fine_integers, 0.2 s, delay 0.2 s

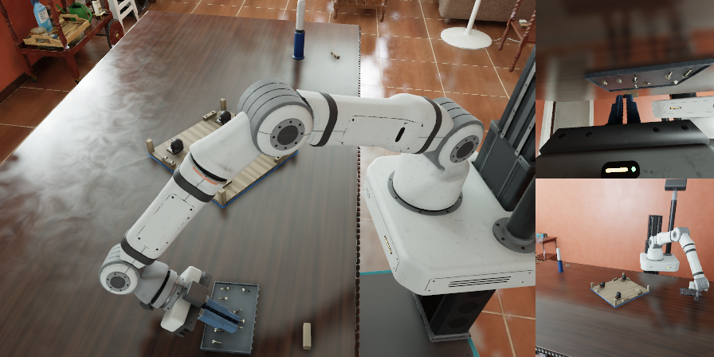R 513 247 37, -80 24 -56, -28 -96 -1, 6. Base. Camera 486 645 776, -7 -73 -68, -99 10 0
51321,24721,3662,-26263,3752,14002,606,0,0,0

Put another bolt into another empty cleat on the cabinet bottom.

52375,17264,4620,-28746,1539,11365,360,0,0,3
